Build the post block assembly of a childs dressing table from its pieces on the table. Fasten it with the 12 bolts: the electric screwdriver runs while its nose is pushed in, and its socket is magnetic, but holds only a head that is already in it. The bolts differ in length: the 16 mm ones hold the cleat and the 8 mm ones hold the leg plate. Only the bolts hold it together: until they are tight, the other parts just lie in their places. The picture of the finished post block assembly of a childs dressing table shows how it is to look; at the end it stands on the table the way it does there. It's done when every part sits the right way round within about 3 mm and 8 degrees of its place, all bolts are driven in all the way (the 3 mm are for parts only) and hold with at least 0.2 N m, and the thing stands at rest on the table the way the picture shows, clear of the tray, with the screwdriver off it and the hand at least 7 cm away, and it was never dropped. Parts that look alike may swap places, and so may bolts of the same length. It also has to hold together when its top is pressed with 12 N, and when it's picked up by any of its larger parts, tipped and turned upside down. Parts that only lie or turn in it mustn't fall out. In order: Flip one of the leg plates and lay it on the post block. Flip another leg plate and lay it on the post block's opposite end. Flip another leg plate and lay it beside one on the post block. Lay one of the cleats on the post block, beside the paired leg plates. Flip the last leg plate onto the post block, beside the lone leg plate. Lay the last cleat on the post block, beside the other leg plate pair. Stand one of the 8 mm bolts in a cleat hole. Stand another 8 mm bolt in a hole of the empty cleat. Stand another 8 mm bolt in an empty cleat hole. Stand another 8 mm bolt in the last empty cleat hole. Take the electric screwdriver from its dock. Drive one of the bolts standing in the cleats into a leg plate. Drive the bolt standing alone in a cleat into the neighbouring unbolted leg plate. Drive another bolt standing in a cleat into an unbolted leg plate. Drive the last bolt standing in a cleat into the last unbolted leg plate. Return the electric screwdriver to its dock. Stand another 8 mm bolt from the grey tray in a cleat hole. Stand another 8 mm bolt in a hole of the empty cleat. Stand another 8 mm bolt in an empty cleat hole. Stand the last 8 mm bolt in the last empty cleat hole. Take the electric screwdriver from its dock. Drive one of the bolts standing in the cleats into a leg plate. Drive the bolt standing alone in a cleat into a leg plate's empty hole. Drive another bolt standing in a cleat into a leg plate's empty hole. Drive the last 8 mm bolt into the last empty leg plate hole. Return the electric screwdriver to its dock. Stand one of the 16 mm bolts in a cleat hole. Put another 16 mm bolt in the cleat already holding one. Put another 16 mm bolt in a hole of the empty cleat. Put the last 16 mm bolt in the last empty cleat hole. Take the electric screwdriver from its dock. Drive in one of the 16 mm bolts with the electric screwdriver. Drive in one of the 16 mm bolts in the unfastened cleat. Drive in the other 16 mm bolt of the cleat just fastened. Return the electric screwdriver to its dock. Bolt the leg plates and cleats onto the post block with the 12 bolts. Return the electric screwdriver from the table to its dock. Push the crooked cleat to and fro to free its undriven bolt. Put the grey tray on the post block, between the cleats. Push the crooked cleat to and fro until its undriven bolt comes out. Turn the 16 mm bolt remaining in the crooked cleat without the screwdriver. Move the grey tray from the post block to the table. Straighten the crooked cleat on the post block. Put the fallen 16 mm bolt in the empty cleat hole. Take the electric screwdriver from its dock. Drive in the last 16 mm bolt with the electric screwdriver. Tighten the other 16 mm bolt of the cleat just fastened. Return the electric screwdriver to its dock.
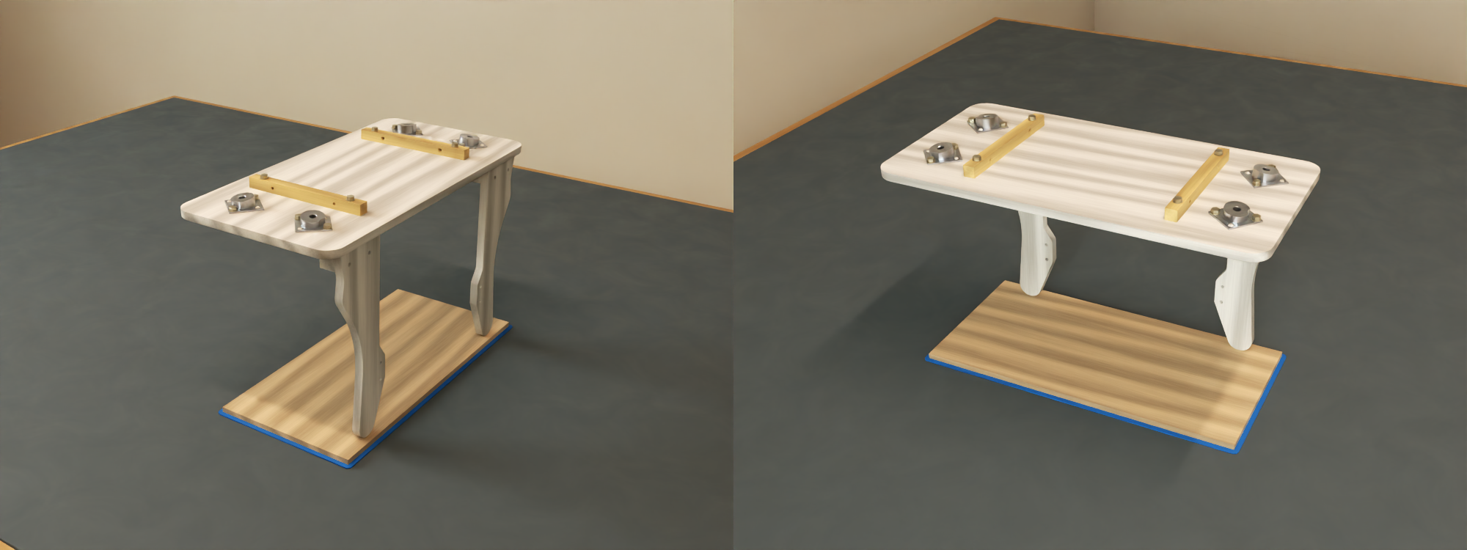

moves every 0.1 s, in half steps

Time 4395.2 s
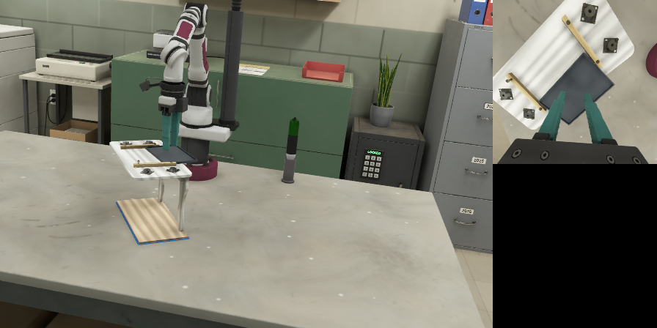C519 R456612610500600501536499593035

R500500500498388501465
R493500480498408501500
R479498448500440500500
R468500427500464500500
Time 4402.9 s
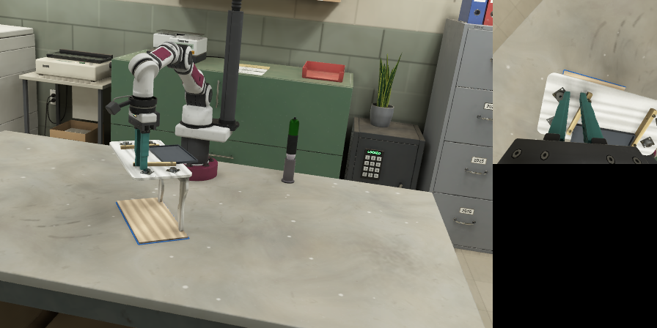C519 R442617576500600501442499582019

R499500498
R497500500
hold
R498500501
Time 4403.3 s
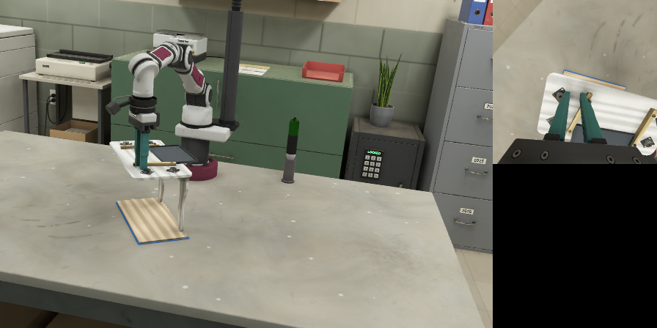C519 R442617576499600501442499582019

hold
hold
hold
hold
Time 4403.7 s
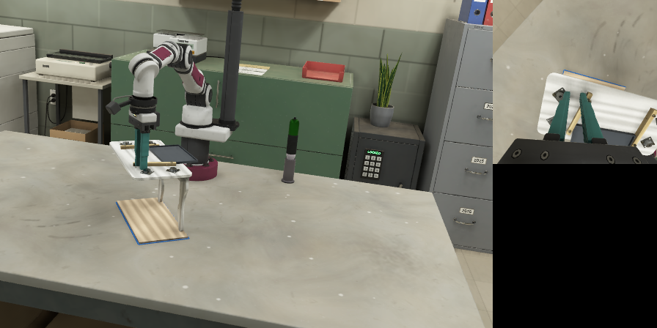C519 R442617576499600501443499582019

hold
hold
hold
hold
hold
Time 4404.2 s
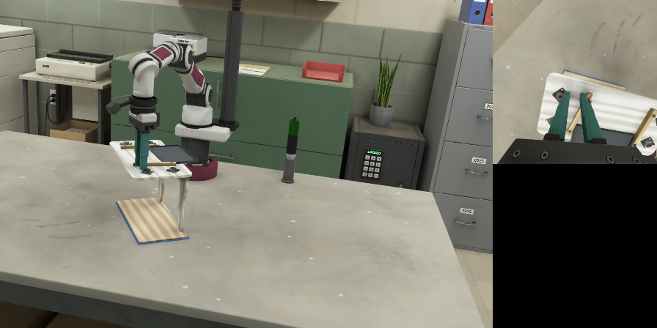C519 R442617576499600501443499582019

hold
hold
hold
hold
hold
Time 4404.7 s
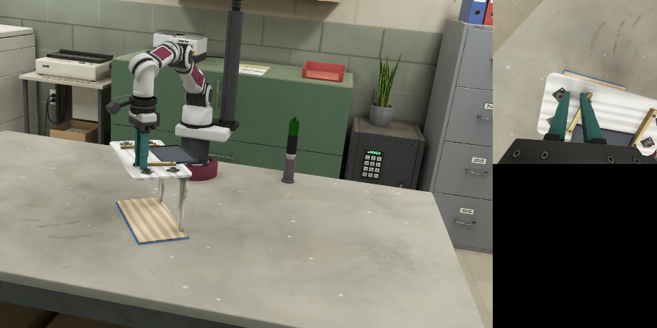C519 R442617576499600501442499582019

hold
hold
hold
hold
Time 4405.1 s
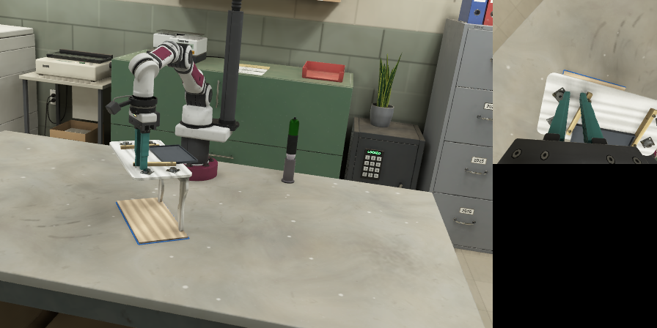C519 R442617576499600501442499582019

hold
hold
hold
hold
hold
